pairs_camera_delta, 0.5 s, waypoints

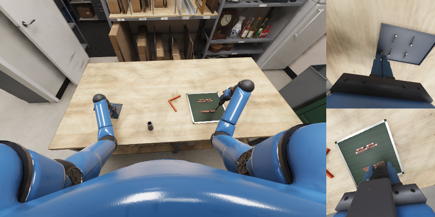R 449 -73 801, 4 20 98, 99 10 -6, 37. L -390 58 897, 11 53 84, 8 -85 52, 5. Base. Camera 829, 0 -52 -86

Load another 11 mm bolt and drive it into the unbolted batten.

R: position x=+1 y=+2 z=+1 rotation rx=+0.1 ry=+0.1 rz=+0.0 grip=-10 | L: position x=-3 y=+5 z=+10 rotation rx=+0.0 ry=+1.5 rz=-0.7 grip=+2 | base forward=+0 left=+0 turn_left=+0.0
